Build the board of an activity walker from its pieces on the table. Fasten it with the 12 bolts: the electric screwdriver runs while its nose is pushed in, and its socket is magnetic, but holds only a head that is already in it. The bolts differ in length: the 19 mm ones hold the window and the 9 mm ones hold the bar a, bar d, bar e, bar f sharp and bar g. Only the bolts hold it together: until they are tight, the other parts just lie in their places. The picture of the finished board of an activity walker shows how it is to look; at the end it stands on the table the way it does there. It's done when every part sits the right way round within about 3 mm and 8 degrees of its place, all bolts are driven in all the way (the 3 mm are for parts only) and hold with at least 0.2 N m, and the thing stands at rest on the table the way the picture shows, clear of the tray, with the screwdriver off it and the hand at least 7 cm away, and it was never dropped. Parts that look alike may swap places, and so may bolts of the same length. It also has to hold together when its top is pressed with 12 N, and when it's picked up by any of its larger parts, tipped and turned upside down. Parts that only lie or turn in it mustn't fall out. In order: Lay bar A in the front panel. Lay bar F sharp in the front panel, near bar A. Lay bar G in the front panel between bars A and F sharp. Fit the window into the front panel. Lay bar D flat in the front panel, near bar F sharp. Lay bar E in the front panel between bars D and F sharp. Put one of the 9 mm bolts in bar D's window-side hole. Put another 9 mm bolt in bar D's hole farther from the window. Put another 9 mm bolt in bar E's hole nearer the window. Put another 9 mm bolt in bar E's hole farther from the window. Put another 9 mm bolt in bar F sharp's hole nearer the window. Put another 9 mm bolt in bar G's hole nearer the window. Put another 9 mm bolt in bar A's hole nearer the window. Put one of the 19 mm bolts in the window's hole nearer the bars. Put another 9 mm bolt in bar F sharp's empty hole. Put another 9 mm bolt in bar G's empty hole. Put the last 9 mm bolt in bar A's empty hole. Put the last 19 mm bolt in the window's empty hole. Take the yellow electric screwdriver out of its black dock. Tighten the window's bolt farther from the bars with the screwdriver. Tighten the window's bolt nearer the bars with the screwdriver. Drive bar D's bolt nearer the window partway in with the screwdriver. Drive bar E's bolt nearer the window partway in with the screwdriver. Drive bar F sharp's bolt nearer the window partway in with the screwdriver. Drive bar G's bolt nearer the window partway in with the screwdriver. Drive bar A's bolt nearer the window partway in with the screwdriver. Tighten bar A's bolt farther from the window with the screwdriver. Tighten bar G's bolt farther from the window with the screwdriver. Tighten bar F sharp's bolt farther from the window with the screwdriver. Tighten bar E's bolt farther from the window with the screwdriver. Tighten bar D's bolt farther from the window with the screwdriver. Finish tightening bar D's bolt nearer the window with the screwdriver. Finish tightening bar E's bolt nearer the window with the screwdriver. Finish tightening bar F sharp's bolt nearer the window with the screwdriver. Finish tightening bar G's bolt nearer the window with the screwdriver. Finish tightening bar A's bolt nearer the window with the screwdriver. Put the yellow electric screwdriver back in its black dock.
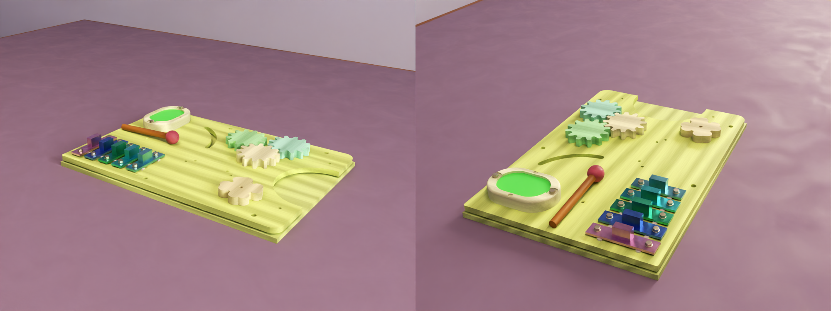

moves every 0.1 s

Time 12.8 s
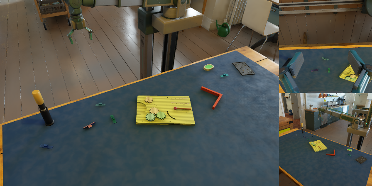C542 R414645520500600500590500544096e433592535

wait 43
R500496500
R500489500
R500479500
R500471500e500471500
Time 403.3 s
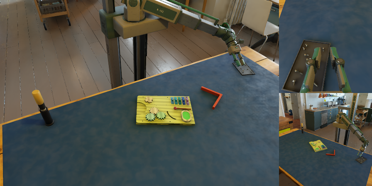C542 R671704547530551419406499465022e632666594

R517512513495483497500
R509514507497490498500
R503512503
R501509501
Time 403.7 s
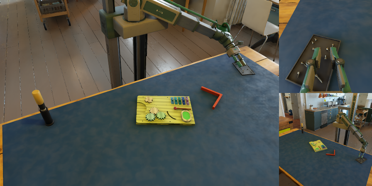C542 R675708550541547421411499454022e629672596

R500505500
hold
hold
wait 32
R500500500500500499490
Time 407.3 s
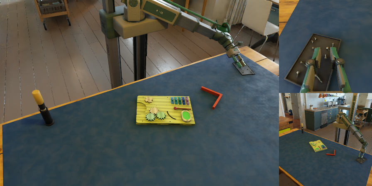C542 R675709550541547421411499454022e629673596

R499501500
R499501502500499500500
R499502502500498500500
hold
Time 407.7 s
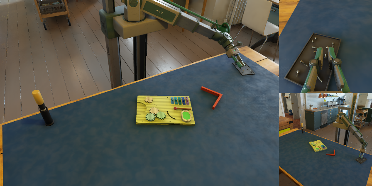C542 R674710551542547422412500453012e628673596

hold
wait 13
R500501500
R500502500
R500504499
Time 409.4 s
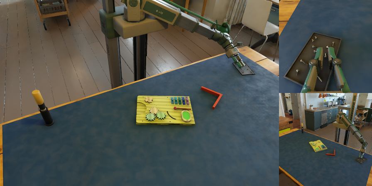C542 R674710551542547422412500452012e628673596

R501504499500500501500
R501505499
R500504500
R500505500
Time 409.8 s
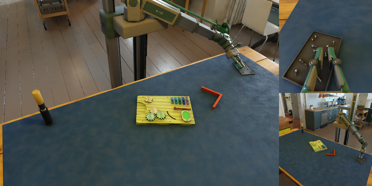C542 R674712550542547422412499452012e628675596

R500504500500500500496
hold
hold
hold
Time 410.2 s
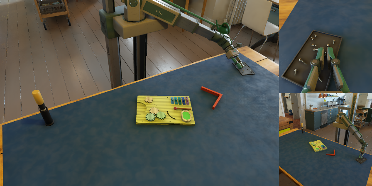C542 R675712550542547422412499452007e628675596

R500502500500500500497
hold
hold
hold
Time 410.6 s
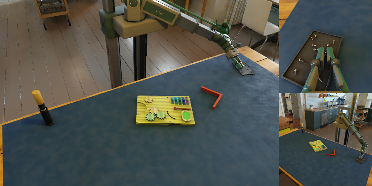C542 R675712550542546422412499452006e628676596

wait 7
R500500499
R500497499
R499492498
R496485496501501501500
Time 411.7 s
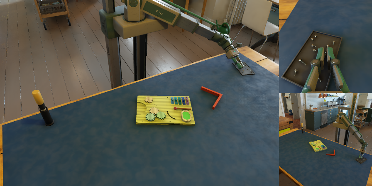C542 R675712550542547422412499452006e628675595

R490480492503502502500
R481480485506503503500
R472483476508503504500
R463488468511505505500
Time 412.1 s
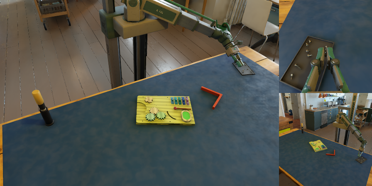C542 R669705546538552424411499455006e624666591

R456493463513506506500
R451496460514507507500
R450496459515507507500
R449497458515507507500
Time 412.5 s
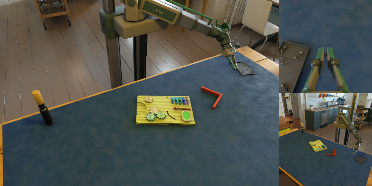C542 R653703533529566431408499461006e614657577

R449498458516507506500
R449497457516507506500
R449497457516507505500
R448498457516507505500
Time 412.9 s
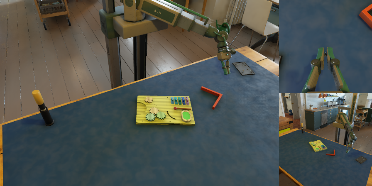C542 R636702519519580443405500469006e603649559

R448499457516507505500
R448499458516507505500
R449498459516507505500
R449496459516507504500
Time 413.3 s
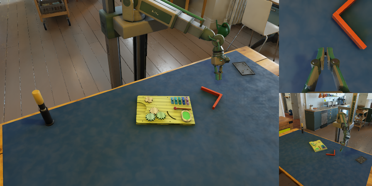C542 R620702506511589456403500475006e591644540

R450495459516507504500
R450496459516507504500
R451497459517507503500
R451497459517507503500
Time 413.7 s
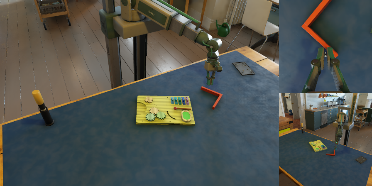C542 R601700491504597476401500484006e580639520

R450497459517507503500
R449498458516507503500
R449498457516507502500
R449497456516507501500
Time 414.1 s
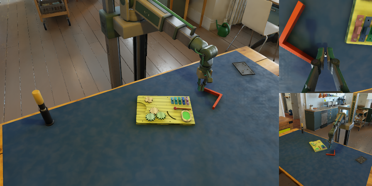C542 R584700477500600496400500492006e568638498

R451497457516507501500
R454498461516506501500
R459502466514506501500
R465506472512505501500
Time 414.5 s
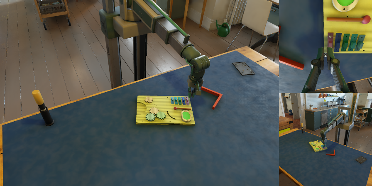C542 R568699463500599514400500500006e556638476

R474510479508504501500
R484513487505502500500
R492513494
R497510498501500500500
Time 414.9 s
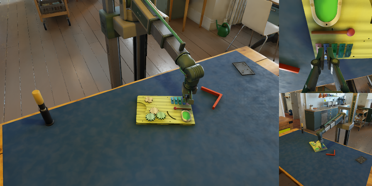C542 R560703458501598522400500504006e550642467

R499507499
hold
hold
hold
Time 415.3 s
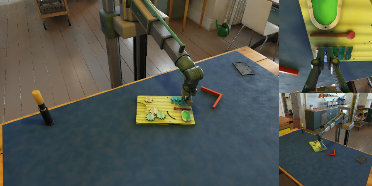C542 R560704457501597522400500503006e549644467

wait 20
R500501500
R500503501
R499505501
R499506500
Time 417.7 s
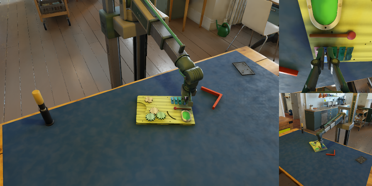C542 R560705458501597522400500503006e549644467

R500505500
hold
hold
R500500500
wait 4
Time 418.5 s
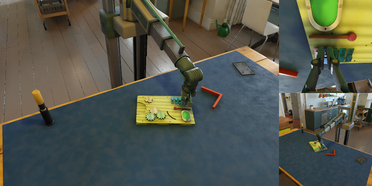C542 R560706457501597522400500503006e549645467

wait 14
R500500500499500500500
hold
R500500500498500501500
R500501500
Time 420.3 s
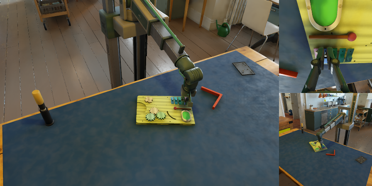C542 R560706457500598521400500503006e549645467

R500502500
R500503500
R500503500
R500503500
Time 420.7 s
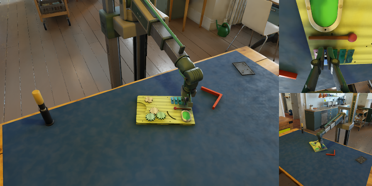C542 R560707457500598520400499503006e550646468

R500503500
hold
hold
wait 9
R500500500499500500500
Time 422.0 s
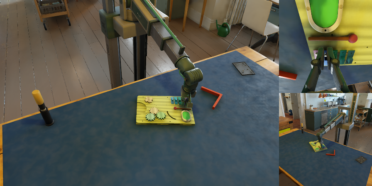C542 R560708457500598520400499503006e550647468

R500500500498500500500
R500500501
R500501501
R500502500500500500503
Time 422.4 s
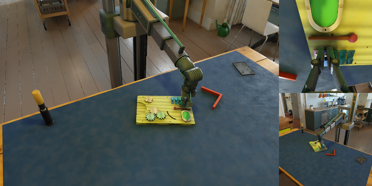C542 R560708458500598519400499503006e550646469

hold
hold
hold
hold
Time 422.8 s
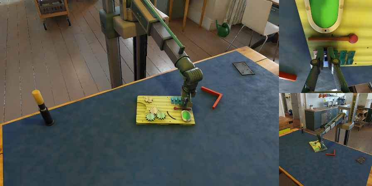C542 R560709458500598519400499503008e550647469

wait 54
R500499500
R500497500
R500493501499501500500
R503488503499502500500
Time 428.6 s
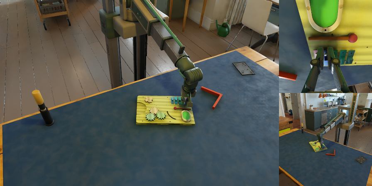C542 R560708458500598519400499504008e550646469

R508483506498504500500
R516481512497508500500
R524483520495514501505
R534488529493521501500
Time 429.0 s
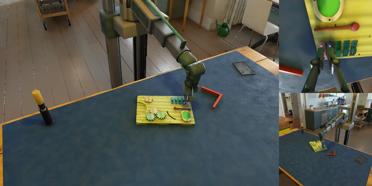C542 R564702461501599515401499512008e553641474

R543492535492526502503
R548497539491529503500
R551500541490531504500
R552502543490531505500
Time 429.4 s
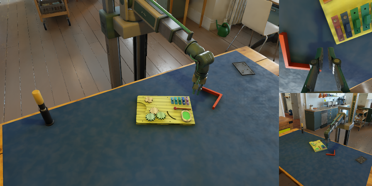C542 R580700473500600505410498543011e565638491

R553502543491532505500
R553502543491532506500
R552502544492532507503
R552502545493532508500
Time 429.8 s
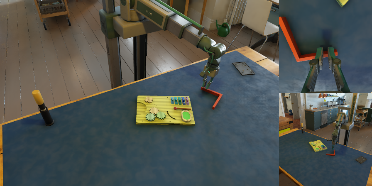C542 R598701488493600495432499573011e584639508

R551502545494532508504
R551502545495532509500
R551501545495532509500
R552501546496532510500
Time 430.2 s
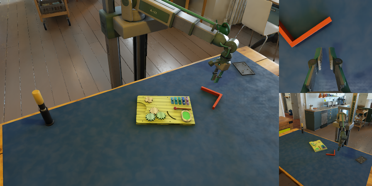C542 R615701503480598493463499593015e607641521

R552501546497532510500
R552502546499532511500
R552501545500532511506
R552501545501532511503
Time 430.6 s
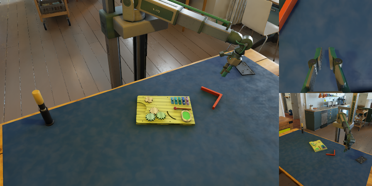C542 R631702516468595499495500600015e631643529

R552500545502532511500
R552501545503532510500
R552502545504532510500
R551503546505532510500
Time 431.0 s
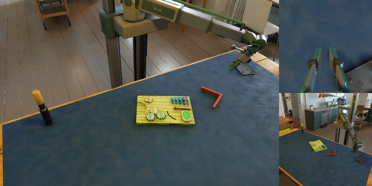C542 R651702533458589517537500593018e653646534

R552503547506532510500
R553503546507532509500
R554503545508532508503
R551503544509531508500
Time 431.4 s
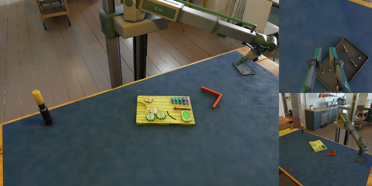C542 R667703547458583536565500576018e670651536

R546504540510528508500
R539507533512523508500
R530511524512518507500
R518514514512511506500
